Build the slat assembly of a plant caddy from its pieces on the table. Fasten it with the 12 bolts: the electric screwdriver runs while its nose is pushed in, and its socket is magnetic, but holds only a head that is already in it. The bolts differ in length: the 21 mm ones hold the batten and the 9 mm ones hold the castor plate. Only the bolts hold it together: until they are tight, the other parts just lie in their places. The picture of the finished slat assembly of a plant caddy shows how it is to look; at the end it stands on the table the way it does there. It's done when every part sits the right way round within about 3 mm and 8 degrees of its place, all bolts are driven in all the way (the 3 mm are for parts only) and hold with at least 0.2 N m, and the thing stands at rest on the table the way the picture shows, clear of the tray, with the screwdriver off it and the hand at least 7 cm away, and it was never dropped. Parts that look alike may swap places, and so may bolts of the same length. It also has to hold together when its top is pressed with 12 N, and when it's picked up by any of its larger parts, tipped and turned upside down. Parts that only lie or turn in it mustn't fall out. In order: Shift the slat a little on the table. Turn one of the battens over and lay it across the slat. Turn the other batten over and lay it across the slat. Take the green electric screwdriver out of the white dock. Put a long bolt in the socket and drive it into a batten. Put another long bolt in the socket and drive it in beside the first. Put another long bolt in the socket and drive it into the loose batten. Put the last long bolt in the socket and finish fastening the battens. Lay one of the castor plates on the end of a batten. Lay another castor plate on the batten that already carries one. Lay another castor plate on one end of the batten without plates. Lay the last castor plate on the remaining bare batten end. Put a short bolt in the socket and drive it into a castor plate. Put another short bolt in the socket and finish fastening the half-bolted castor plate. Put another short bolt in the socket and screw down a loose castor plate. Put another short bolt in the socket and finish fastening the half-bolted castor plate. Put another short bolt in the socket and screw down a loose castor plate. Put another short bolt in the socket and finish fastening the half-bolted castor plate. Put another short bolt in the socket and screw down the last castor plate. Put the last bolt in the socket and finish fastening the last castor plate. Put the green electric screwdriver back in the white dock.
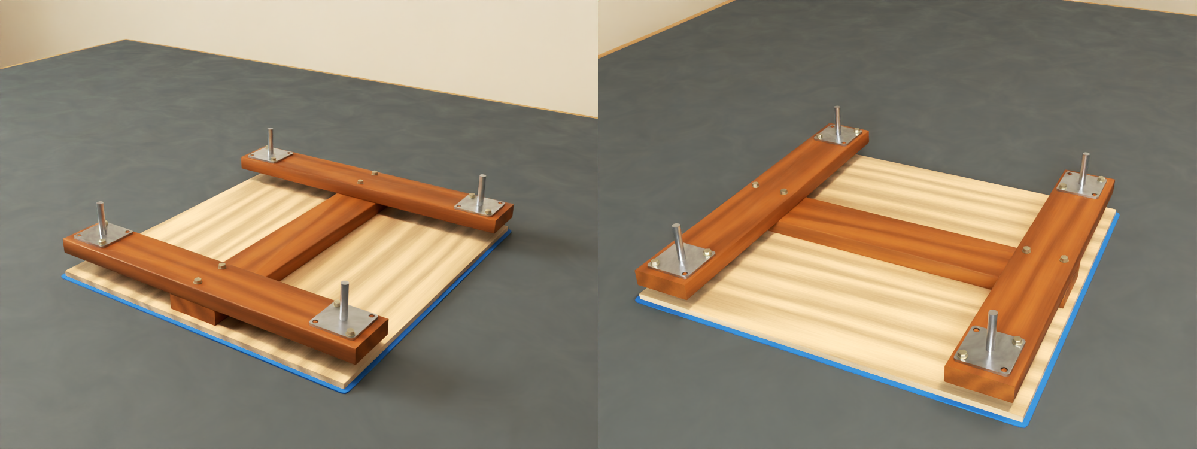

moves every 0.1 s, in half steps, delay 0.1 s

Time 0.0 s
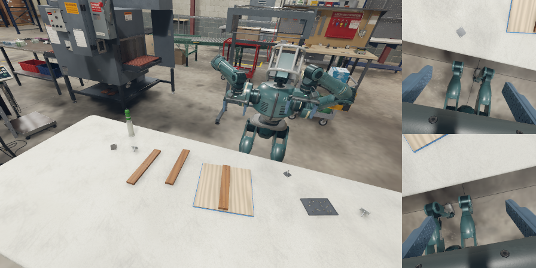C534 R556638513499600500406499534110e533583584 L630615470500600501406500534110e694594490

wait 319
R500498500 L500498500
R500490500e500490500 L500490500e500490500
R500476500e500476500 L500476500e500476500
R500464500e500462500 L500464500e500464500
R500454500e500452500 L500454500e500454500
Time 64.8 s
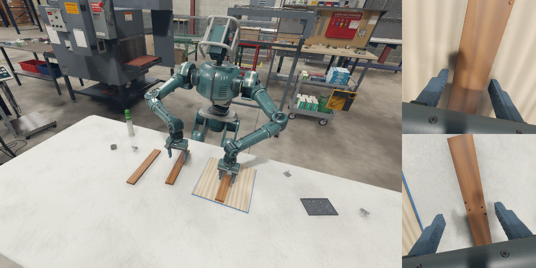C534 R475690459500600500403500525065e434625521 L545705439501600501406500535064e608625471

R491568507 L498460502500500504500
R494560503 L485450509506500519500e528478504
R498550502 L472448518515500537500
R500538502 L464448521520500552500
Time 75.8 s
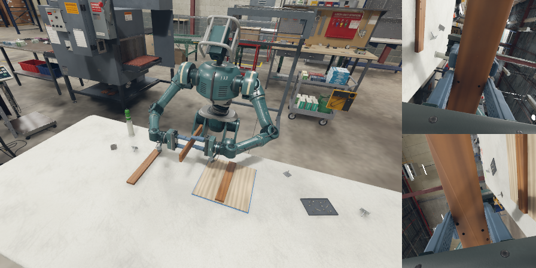C534 R493657457594501465499600500046e430658550 L494657464406500535500400500046e607655487

L500500500500500500490
L500500500500500500490
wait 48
R500500500500500498518
hold
hold
hold
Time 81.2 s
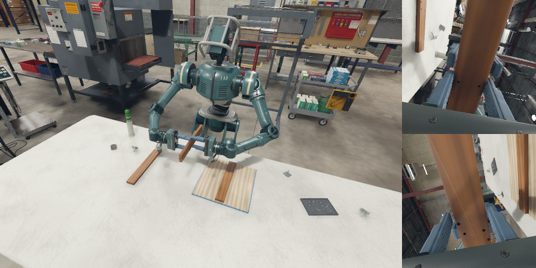C534 R493656457594501465499600500063e430658550 L494658464406500535500400500046e607655487

L500498500
hold
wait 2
R490500505
R469500511
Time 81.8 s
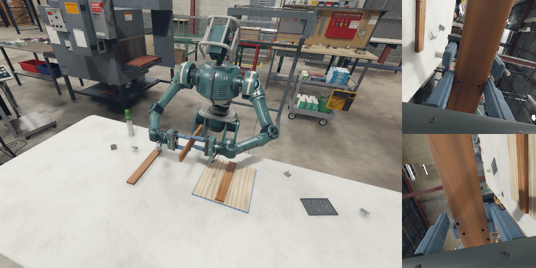C534 R492657457594501465499600500064e430658550 L494657464406500535500400500046e607655487

R454500516 L506502495490500495500
R452500518 L517508487475502488500
R455504512501500508500 L530514480461506483500
R457512504506500521500 L538518473452506478500
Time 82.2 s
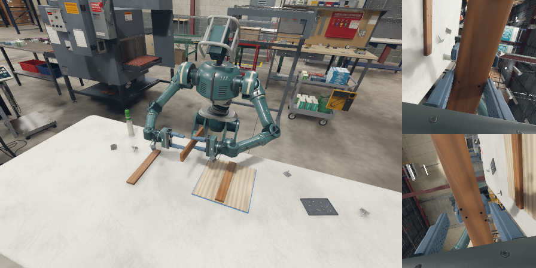C534 R482657461594503465497600501064e425656555 L497659461407514535492402517046e610650485

R452522500513500535500 L541520469448508475500
R438530499516500546500e455440492 L543520470448514473500
R428534500518500552500 L543518470448518473500
R422534499519500554500 L545518468448518471500
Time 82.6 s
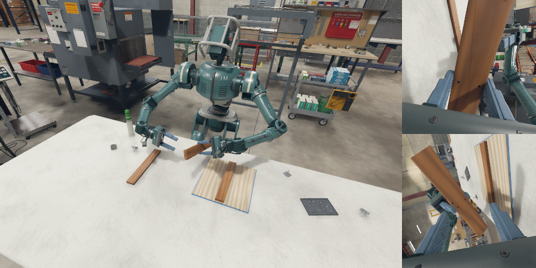C534 R469663461587537467465593512064e417645553 L507664454417545532479420556046e614641480

R422534501519500554500 L545518468450522472500
R421532503517498554500 L545516468454526472500
R419530503519498554500 L545516470456530470500e496458480
R418530501519500554500 L547516468456530470500
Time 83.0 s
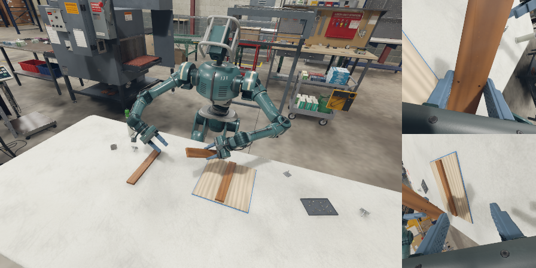C534 R451670461564573476431569524064e413633549 L517668447435572525479451585046e615632476

R420528501517500554500 L549514468461532469500
R419526503517498554500 L549514470465536467500
R417526503519498554500e507462468 L547514468467538467500
R417526503520500552500 L547514466469540467500
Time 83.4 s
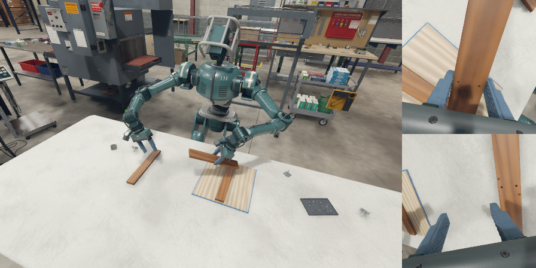C534 R433677462529595489410531530064e413625543 L528671440461591515496482598046e612625473

R423522503518500548500 L547512468473540466500
R438518503515498539500 L547510468475542464500
R460510501510498527500 L545508470479540464500
R484504499503500512500 L538506475485532469500
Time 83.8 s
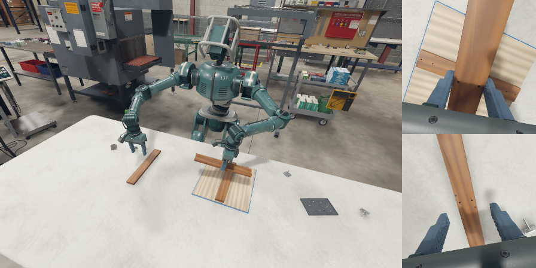C534 R419681462500600500405500531064e416622537 L539674432494600504528498596046e607621470

L528504482490522479500
L511500493495510492500
L502500498
hold
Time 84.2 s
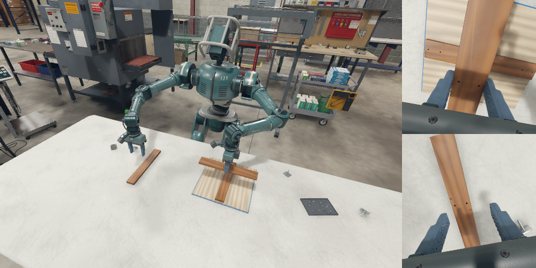C534 R419681462499600500405499532064e416622537 L542674430501600500535500594046e606619469

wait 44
L500500498
L495514486
L488530471
L482544456
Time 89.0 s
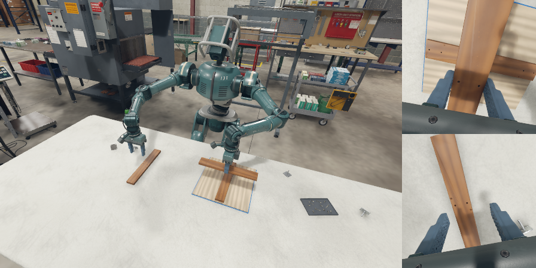C534 R419681462499600500405499532064e416622537 L541676428500600500535499594046e603621469

L479552446
L479556442
L479556444
L482548452
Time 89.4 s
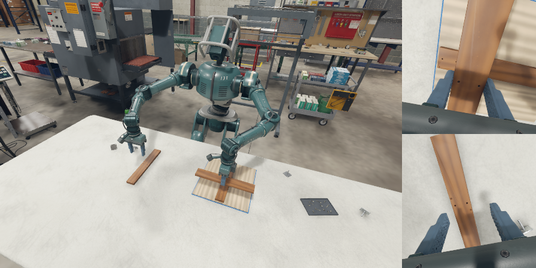C534 R419681462499600500405499532064e416622537 L536688416500600501535499594046e588625468

L487540465
L492530479
L497522492
L498520496
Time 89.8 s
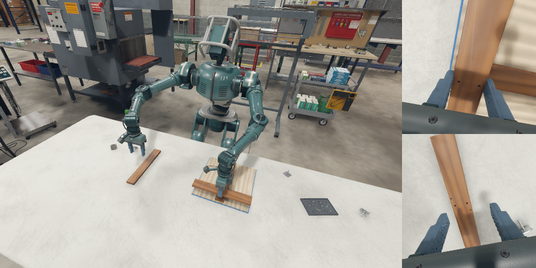C534 R419681462499600500405499532064e416622537 L534696410500600500535500594046e579627468

L500520500
L500512500
hold
hold
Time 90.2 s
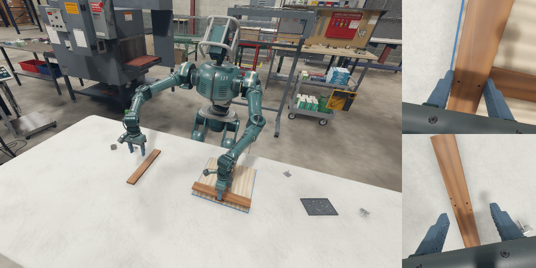C534 R419681462499600500405499532064e416622537 L534700409500600500535500594046e577629469

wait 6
L500500500
L500504500
L500508500
L500508500
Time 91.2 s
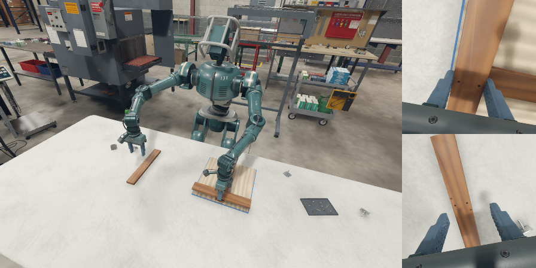C534 R419681462499600500405499532064e416622537 L534701409500600500535500594046e577629469

L498506500
L498506500
L500506500
hold
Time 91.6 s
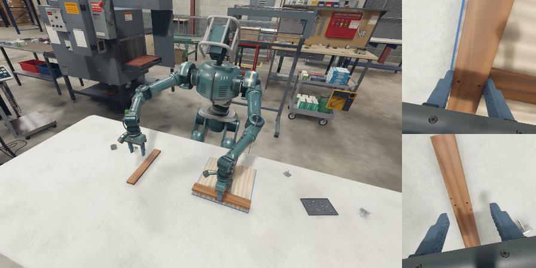C534 R419681462499600500405499532064e416622537 L534702409500600500535500594046e576630469

hold
hold
hold
R500500500
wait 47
R500504498 L498504500500500500518
R504518496
R511534493 L500504500
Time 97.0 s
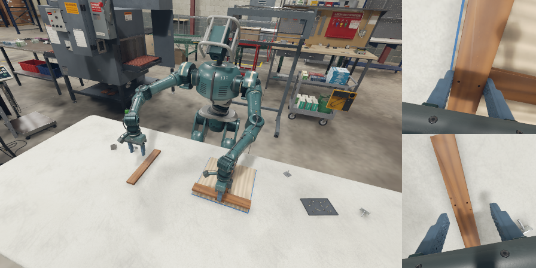C534 R419681462499600500405499532064e416622537 L534702409500600500535500594055e576630469

R515548489
R517558485 L502496500
R515562485 L500478502
R513558487 L497460506502496502500e527478490
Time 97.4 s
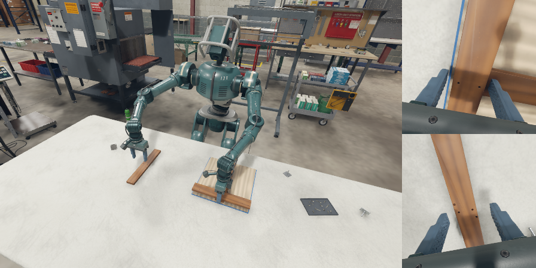C534 R423694459499600500405499532064e421628533 L534700409500600500535500594064e577629469

R509550493e519516486 L492454519507484515500
R504542496 L487458531514470527500
R500532498 L485462539519462534500
R500524500 L482468543523460536500
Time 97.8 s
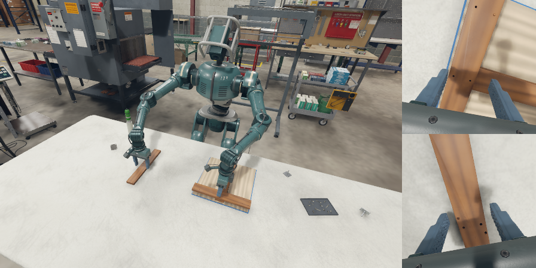C534 R424703458499600500405499532064e425631531 L532692414486599506520497598064e590627468

R500510500 L480468542527460536500
L482466545531460535500
L482466545533460535500
L482466543535462533500
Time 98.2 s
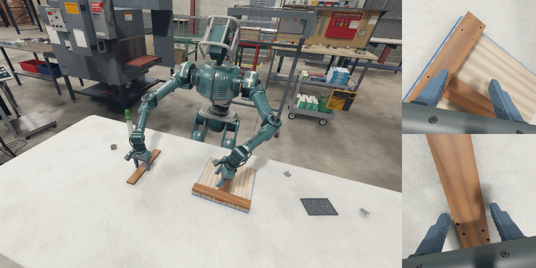C534 R424705458499600500405499532064e425632531 L528684424457589517492478597064e603632472

L482466543539466531500
L482466545541470532500
L484464545544472530500
L484462543546472530500
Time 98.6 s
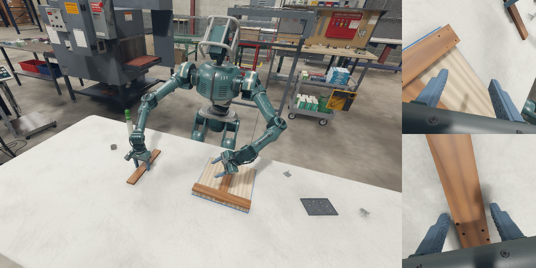C534 R424705458499600500405499532064e425632531 L524677434432569526477446581064e612637477

L484462543548474528500
L484464545550480526500e526520524
L486462543550484526500
L486462543552484529500
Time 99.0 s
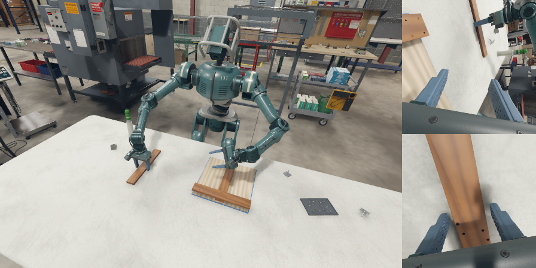C534 R424705458499600500405499532064e425632531 L520668444415541533479416551064e618642483

L488462543554488527500
L490464541552492525500
L491468535544494522500
L494474528535496517500
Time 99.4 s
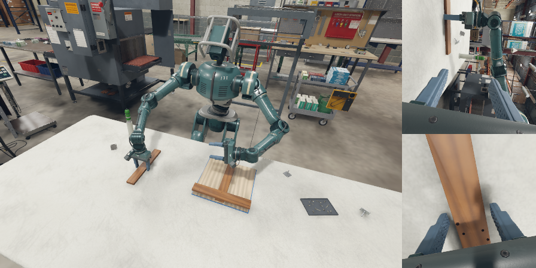C534 R424705458499600500405499532064e425632531 L518660453407510535494401512064e621649489

L497486514519498510500
L498496504506500504500
hold
hold
